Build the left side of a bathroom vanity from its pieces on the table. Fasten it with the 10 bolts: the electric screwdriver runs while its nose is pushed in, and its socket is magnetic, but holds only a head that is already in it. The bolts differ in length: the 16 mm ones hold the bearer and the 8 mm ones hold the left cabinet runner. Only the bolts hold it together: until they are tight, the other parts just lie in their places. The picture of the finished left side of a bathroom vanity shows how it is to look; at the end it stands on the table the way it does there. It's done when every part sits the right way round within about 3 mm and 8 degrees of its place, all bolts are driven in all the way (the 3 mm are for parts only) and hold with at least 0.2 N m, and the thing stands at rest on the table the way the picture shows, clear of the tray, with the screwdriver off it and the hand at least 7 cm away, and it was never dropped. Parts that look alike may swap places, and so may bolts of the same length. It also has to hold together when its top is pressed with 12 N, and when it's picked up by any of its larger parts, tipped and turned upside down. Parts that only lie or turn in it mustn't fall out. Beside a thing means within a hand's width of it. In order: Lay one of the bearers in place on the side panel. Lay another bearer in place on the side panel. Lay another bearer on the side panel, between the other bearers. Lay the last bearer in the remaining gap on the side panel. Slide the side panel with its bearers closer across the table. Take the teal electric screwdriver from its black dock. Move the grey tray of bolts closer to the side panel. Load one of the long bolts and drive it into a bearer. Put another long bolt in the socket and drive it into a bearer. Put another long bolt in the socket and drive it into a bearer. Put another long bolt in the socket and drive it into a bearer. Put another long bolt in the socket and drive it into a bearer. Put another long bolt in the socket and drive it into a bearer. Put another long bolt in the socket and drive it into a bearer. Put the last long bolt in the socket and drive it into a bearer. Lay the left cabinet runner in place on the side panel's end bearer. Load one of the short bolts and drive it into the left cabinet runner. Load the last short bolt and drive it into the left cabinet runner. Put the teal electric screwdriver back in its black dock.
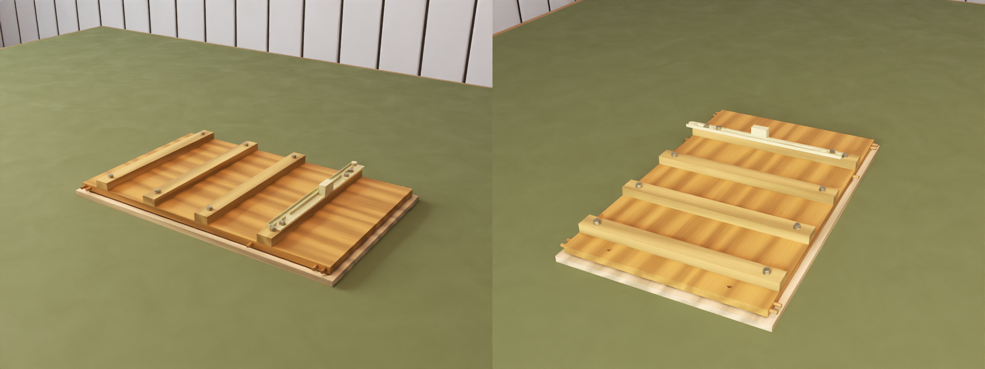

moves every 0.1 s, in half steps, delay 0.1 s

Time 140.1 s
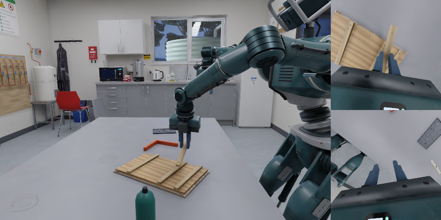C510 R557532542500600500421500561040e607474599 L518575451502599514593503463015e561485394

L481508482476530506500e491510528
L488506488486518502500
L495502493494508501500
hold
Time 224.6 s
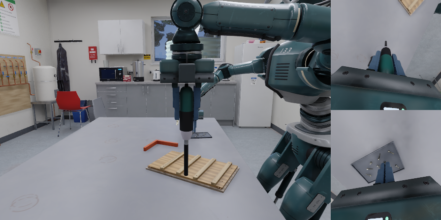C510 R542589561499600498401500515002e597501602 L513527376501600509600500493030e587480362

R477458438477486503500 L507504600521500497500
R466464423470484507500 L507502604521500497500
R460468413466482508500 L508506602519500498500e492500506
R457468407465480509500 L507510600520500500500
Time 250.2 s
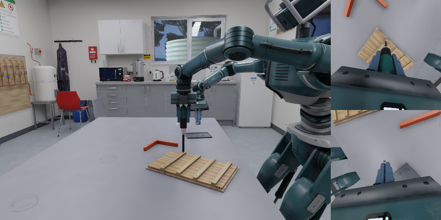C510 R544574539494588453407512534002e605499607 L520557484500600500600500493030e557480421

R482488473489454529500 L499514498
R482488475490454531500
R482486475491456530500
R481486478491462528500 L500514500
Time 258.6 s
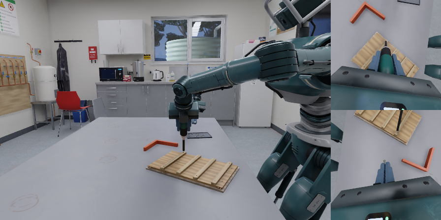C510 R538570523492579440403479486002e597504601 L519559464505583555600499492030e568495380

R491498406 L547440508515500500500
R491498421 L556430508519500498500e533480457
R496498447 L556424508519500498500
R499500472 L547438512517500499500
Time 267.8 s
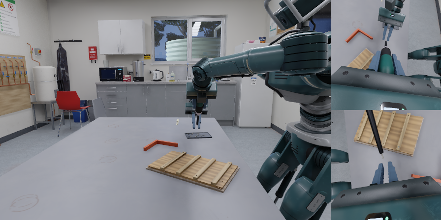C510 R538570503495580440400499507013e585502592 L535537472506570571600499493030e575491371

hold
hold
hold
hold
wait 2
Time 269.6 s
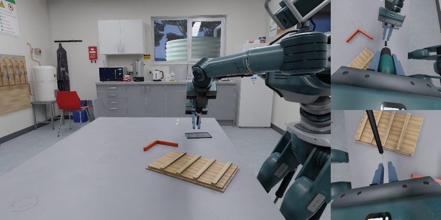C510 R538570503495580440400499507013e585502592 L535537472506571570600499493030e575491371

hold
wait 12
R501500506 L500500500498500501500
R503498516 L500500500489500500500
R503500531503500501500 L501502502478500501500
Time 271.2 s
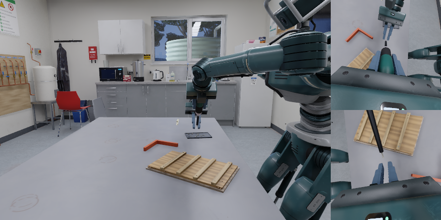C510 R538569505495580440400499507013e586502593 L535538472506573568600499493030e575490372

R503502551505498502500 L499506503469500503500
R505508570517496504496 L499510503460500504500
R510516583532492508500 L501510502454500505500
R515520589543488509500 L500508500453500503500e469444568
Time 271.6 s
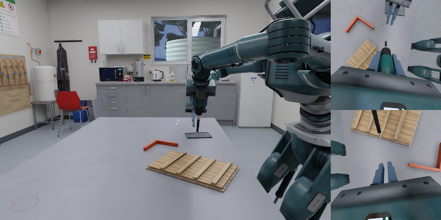C510 R540571519494587451400495504008e591499598 L535540472504590544600499493030e568480382

R518522595552486510500 L499506498453500503500
R518524601559484509500e503466503 L502508499456500504500
R518524606560482508500 L503510501458500503500e478466575
R520524605562482506500e497478497 L501514502466500502500
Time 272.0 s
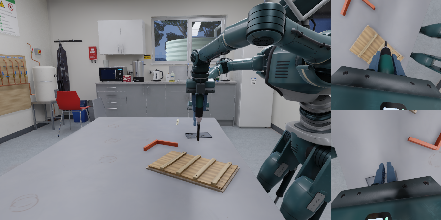C510 R543576541490599489401489488008e593493600 L535542472501599511600500493030e563470398

R521522602561484504500 L501526502478500501500e489502544
R514516592558484503500e484486488 L498524501490500502500
R515524583555484500500 L502524499
R507526565544488500500e483516486 L500510500
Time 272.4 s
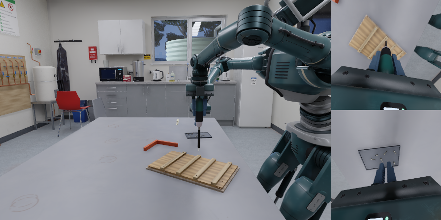C510 R547581561487595530404495472008e591491598 L535547472500600500600500493030e561470405

R508540542528494499500 L502508499
R504538520514496498500
R501530506
R500522500
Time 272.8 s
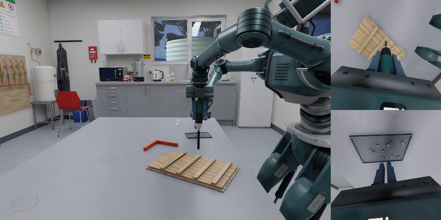C510 R548588567486590542405500469008e589496596 L535548472501600500600499493030e561471404

R500510500
hold
hold
hold
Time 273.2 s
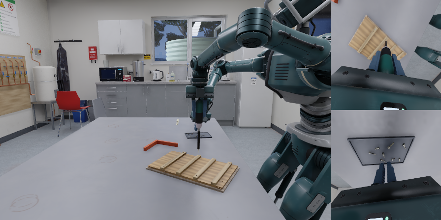C510 R548590567486590542405500469008e588497596 L536548472501600500600499493030e561471404

hold
hold
hold
hold
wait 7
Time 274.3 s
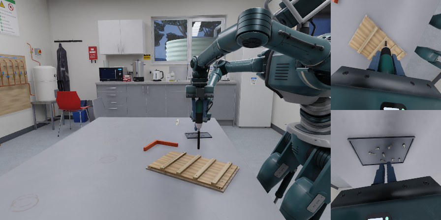C510 R548590567486590542405500469008e588497596 L536548472501600500600499493030e561472404

hold
hold
hold
hold
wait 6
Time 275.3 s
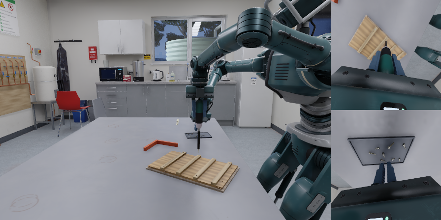C510 R548590567486590542405500469008e588497596 L536548472501600500600499493030e561472404

hold
hold
hold
hold
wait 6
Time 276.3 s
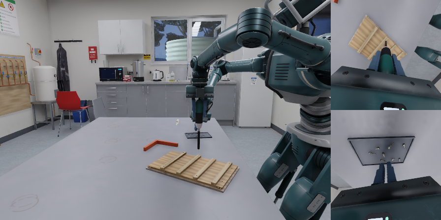C510 R548590567486590542405500469008e588497596 L536548472501600500600499493030e561472404

hold
hold
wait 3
R501508497 L502506504
R505518496 L501516506
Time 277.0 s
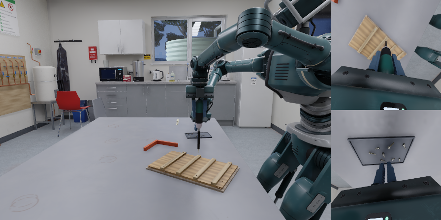C510 R548590567486590542405500469008e588497596 L536549473501600501600499493030e561472404

R505526496 L501520506
R505528496500498500500 L500516504
R503522497 L499510503
R500514500 L498504501
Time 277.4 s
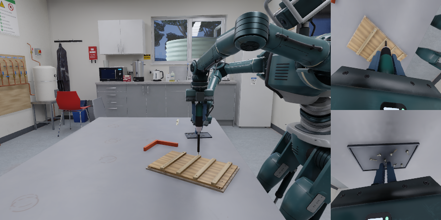C510 R549596566486590542405500468008e587500594 L535553474501600500600499493030e560474406

R498508501 L499502498
R498504501501500502492
hold
R498502501500500500500 L498500501
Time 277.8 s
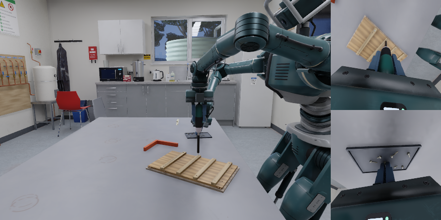C510 R548597566486589542405500468002e587501594 L535553473501600501600499493030e560474406

L499500503
L503498503
L503496501
L498496496
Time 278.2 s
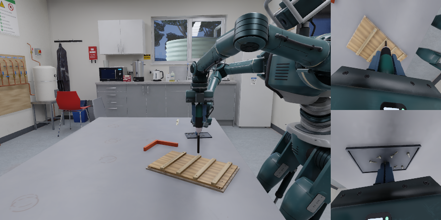C510 R548597566486590542405500468002e587501594 L536553474500600500600500493030e560474406

L497498499
L497498503
L501500502
L504500498
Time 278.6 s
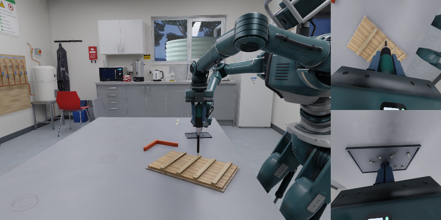C510 R548597566486590542405500468002e587501594 L535553474501600500600499493030e560474406

L502500495
L497500497
L496500502
L500500504
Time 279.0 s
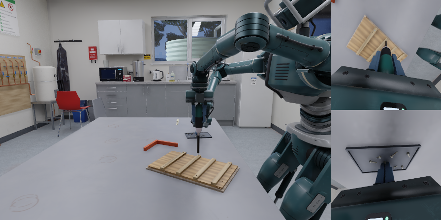C510 R548597566486590542405500468002e587501594 L535553473501600501600499493030e560474405

L503500501
hold
L501500497
hold
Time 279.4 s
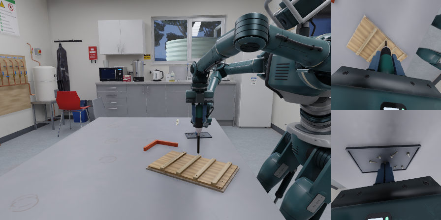C510 R548597566486590542405500468002e587501594 L536554473501600501600500493030e560474405

L500502500
hold
hold
hold
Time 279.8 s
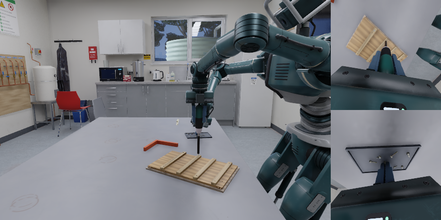C510 R548597566486590542405500468002e587501594 L536554473501600501600499493030e560475405

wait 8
R499496498 L500502500
R497490497 L500506500
R493490494 L500506500
R494498492
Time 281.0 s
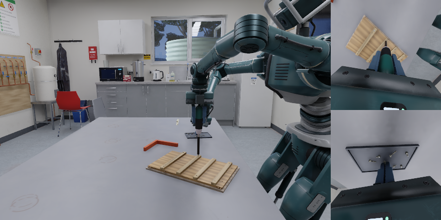C510 R548595565486590542405500468002e586500594 L536555473501600501600499493030e560475406

R495506493 L500500500
R498508496500500500514 L499500498
R500504500500500500508 L498500501
L499502503
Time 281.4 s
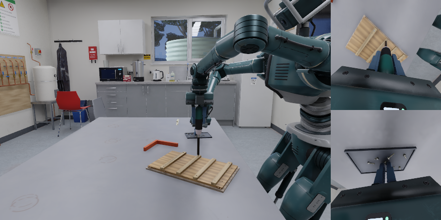C510 R547596565486590542405500468009e585501592 L535556473501600501600499493030e559475406

L501504502498500501500
R500502500497500499500 L503504501
R500502500492500497500 L502508499
R500502500485500496500 L499510498
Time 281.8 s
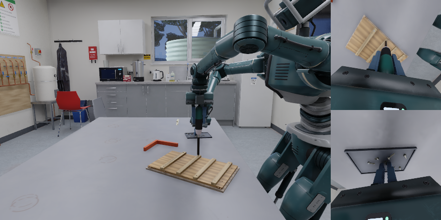C510 R547597565487591540405500468009e586501593 L536556474500600500600500493030e559475406

R499502498475500493500 L498510496
R499504498469500490500 L497512497
R499502498468500488500 L497514499
R499502498467500490500 L500514500
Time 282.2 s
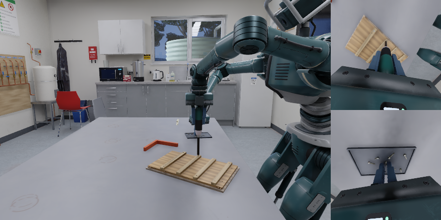C510 R547597564494598521405501468009e592500598 L535557474501600500600499493030e559476406

R500502500470500491500 L500514500
R500502500474500492500
R499504498482500495500
R499506498490500498500
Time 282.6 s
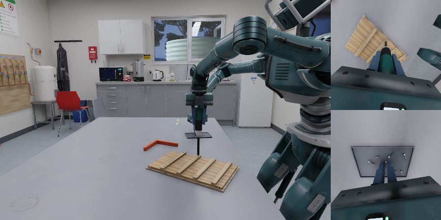C510 R547597564499600502405500468009e597501602 L535557474501600500600499493030e559476407

hold
hold
R498502501500500500491 L499512498
hold
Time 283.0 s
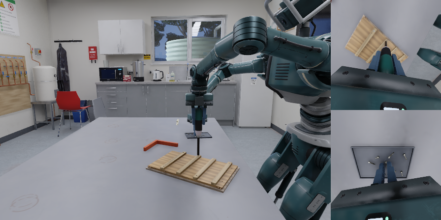C510 R548598564500600500405500468005e597501602 L535557474501600500600499493030e559476407

L501510497
hold
hold
hold
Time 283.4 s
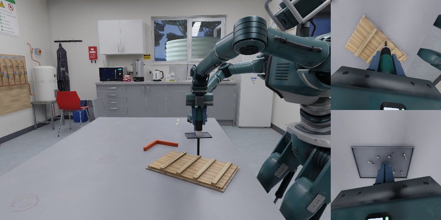C510 R547598564499600500405499468002e597501602 L536557474501600500600499493030e559476406

R500502500 L499510498
hold
hold
hold
